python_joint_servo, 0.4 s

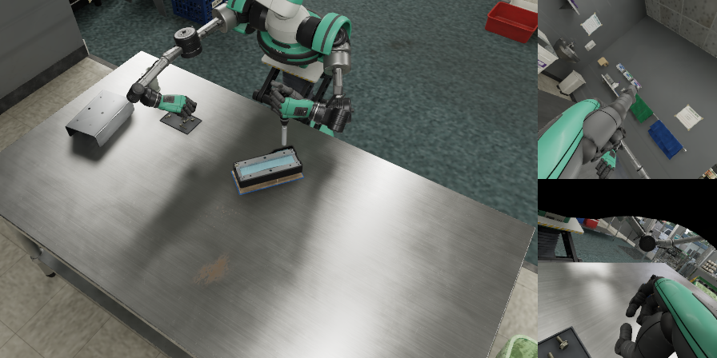R joints 99 18 -78 27 133 -115 -97, 579 -140 104, -33 23 -92, -46 81 37, 2, tips 18 34 106, 19 60 107, 7 43 72, -10 40 65, -21 39 58. L joints 73 29 8 72 113 -89 39, 577 250 415, -39 -92 10, -91 37 -16, 0, tips 66 -95 79, 22 -43 75, 5 -41 74, -11 -38 72, -29 -43 73. Torso joints 135. Base. Camera 1542 853 1349, -53 -35 -77, -54 84 -1
right.servo_j([1.735, 0.315, -1.354, 0.480, 2.328, -2.006, -1.686])
right.gripper.move(0.002)
right.move_thumb(0.018, 0.034, 0.106)
right.move_index(0.019, 0.060, 0.107)
right.move_middle(0.007, 0.043, 0.072)
right.move_ring(-0.010, 0.040, 0.065)
right.move_little(-0.021, 0.039, 0.058)
left.servo_j([1.276, 0.500, 0.142, 1.251, 1.977, -1.549, 0.675])
left.gripper.move(0.000)
left.move_thumb(0.066, -0.095, 0.079)
left.move_index(0.022, -0.043, 0.075)
left.move_middle(0.005, -0.041, 0.074)
left.move_ring(-0.011, -0.038, 0.072)
left.move_little(-0.029, -0.043, 0.073)
torso.move(0.135)
base.move(0.000, 0.000, 0.000)

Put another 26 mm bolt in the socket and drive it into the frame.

right.servo_j([1.920, 0.256, -2.075, 0.448, 2.827, -2.001, -1.989])
right.gripper.move(0.005)
right.move_thumb(0.018, 0.032, 0.107)
right.move_index(0.018, 0.061, 0.108)
right.move_middle(0.007, 0.043, 0.074)
right.move_ring(-0.010, 0.040, 0.066)
right.move_little(-0.021, 0.039, 0.059)
left.servo_j([1.272, 0.537, 0.172, 1.269, 2.003, -1.581, 0.701])
left.move_thumb(0.064, -0.096, 0.079)
left.move_index(0.022, -0.043, 0.072)
left.move_middle(0.005, -0.042, 0.069)
left.move_ring(-0.011, -0.039, 0.068)
left.move_little(-0.029, -0.043, 0.072)
torso.move(0.134)
